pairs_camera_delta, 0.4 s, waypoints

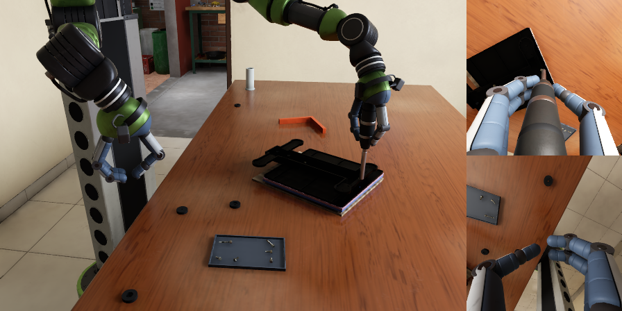R -191 43 714, -3 92 40, -95 10 -30, 9, tips 0 -14 130, 12 13 131, -12 13 131. L 315 -44 908, 6 90 43, 32 39 -86, 20, tips 0 19 145, 12 -16 146, -12 -20 146. Base. Camera 511, -2 -91 -42

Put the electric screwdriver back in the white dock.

R: position x=+0 y=+1 z=+0 rotation rx=-0.1 ry=+0.0 rz=+0.1 grip=+1 thumb thumb_x=+0 thumb_y=+2 thumb_z=+0 index index_x=+0 index_y=-1 index_z=+0 middle middle_x=+0 middle_y=-1 middle_z=+0 | L: position x=-1 y=+3 z=+4 rotation rx=+0.5 ry=-0.1 rz=+0.1 grip=-14 thumb thumb_x=+0 thumb_y=-31 thumb_z=-18 index index_x=+0 index_y=+21 index_z=-9 middle middle_x=+0 middle_y=+28 middle_z=-13 | base forward=+0 left=+0 turn_left=+0.0
